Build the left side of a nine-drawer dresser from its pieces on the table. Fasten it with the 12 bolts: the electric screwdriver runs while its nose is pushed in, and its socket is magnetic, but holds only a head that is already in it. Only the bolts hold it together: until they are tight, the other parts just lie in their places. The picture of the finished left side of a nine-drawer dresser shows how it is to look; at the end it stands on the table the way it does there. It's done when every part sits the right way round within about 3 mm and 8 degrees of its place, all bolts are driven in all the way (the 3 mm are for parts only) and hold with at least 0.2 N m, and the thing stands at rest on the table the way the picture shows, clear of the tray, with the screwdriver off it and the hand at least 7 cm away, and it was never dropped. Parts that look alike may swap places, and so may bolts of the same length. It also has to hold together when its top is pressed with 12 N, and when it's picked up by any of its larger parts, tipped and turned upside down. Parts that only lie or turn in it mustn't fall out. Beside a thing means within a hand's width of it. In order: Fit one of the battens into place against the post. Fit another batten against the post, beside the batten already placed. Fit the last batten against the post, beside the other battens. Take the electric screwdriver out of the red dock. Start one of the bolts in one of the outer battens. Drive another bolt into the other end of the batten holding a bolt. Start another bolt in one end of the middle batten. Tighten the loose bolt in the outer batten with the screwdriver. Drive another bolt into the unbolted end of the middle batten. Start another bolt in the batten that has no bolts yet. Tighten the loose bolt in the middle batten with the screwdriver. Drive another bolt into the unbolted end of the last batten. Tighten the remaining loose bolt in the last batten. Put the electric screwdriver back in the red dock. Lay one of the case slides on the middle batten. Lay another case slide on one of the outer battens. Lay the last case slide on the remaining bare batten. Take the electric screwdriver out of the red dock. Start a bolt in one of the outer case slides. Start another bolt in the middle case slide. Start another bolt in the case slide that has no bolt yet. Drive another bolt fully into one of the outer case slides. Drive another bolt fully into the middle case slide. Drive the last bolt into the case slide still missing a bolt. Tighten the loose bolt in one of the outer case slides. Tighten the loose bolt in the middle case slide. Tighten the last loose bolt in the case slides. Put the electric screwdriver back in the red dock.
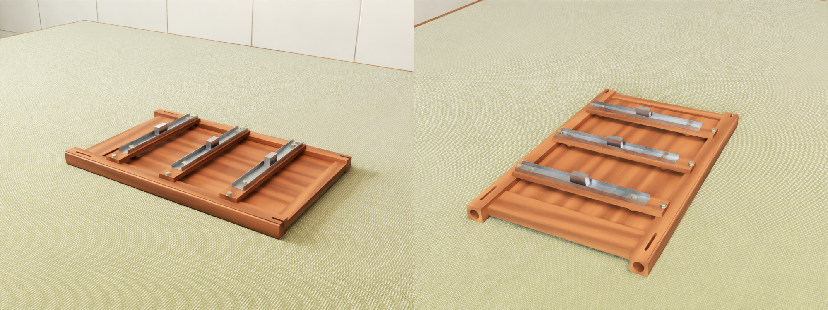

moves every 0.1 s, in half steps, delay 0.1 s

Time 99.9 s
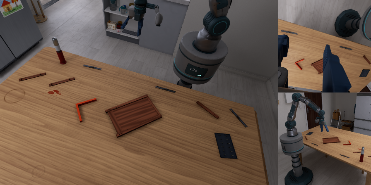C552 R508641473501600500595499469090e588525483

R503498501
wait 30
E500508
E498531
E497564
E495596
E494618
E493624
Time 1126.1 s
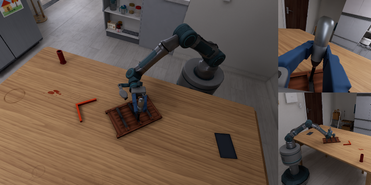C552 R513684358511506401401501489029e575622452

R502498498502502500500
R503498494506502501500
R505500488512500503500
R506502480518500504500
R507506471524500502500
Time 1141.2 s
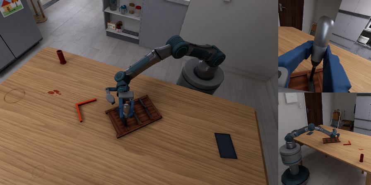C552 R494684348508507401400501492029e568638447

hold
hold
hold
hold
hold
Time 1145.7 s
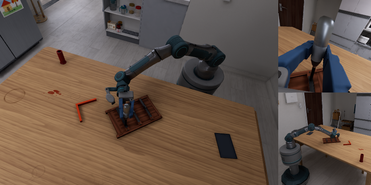C552 R494684348508507401400501492029e568638447

R502498500502500500500
hold
hold
hold
R504498500
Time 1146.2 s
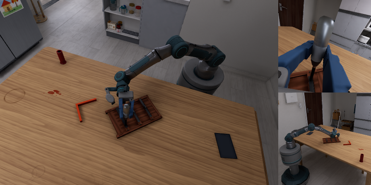C552 R494684348508508401400501492029e568638447

hold
R502498498502500500500
hold
hold
hold
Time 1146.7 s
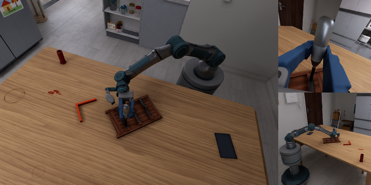C552 R494684348508509401400501492029e568638447

hold
R502498500502500500500
R504498498
hold
hold
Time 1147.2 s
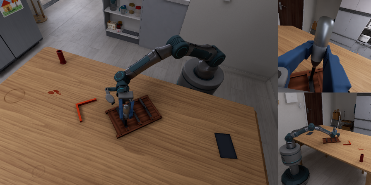C552 R494684347508510401400501492029e568638447

R504498500500500500500
hold
hold
R502498498502500500500
hold
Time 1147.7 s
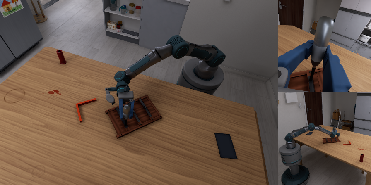C552 R494684347508511401400501492029e568638447

R504498500
hold
hold
R502498500
R502498500500500500500
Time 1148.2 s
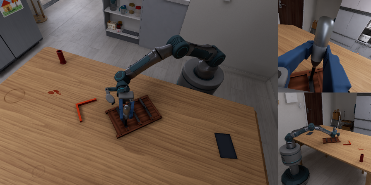C552 R494684347508512401400501492029e568638446

R502498500502500500500
hold
R502498500
hold
hold
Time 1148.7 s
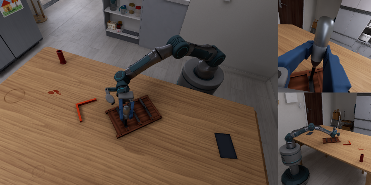C552 R494685346509513401400501492029e568638446

R502498500
R502500498502500500500
hold
R504498500
hold
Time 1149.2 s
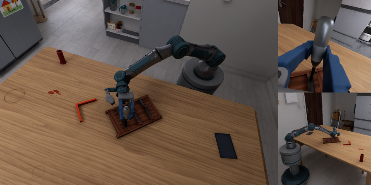C552 R494685346509514401400501491029e568638446

hold
R502498500500500500500
hold
R502498500
R502498500500500500500
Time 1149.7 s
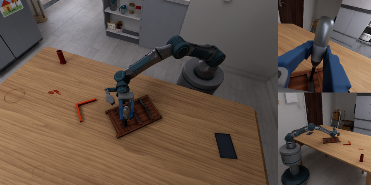C552 R494685346509514401400501491029e568638446

hold
R504498500
R504498500502502500500
hold
hold
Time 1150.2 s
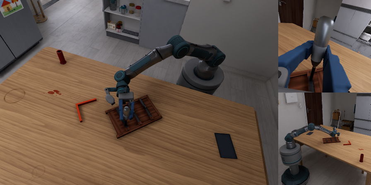C552 R494685346508516402400501492029e569637446

R502500500
hold
hold
R504498500500500500500
hold
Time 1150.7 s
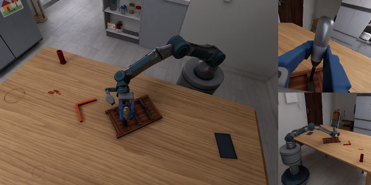C552 R494685345508516402400501492029e569637446

R504498498502500500500
hold
hold
hold
R502498500500500500500
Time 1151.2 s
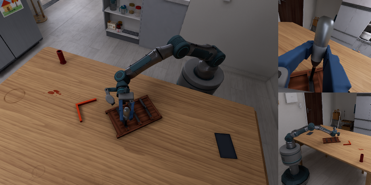C552 R494685345508517402400501492029e569637446

hold
R504498500500500500500
hold
R502500500
R502500498502500500500
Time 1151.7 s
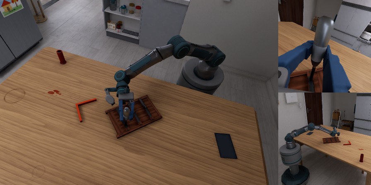C552 R494685345509518402400501491029e569637445

hold
R504498500
hold
hold
hold
